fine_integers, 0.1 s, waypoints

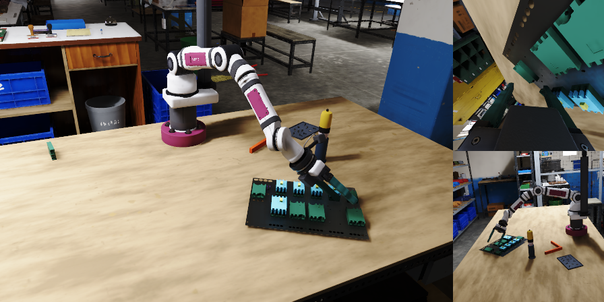R 617 247 57, 40 65 -65, -88 7 -47, 63. Camera 1222 -380 621, -80 37 -47, 41 91 2
61684,24657,5730,-16995,15195,1804,6303

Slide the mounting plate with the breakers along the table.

59642,23784,5907,-21022,12386,-215,6303
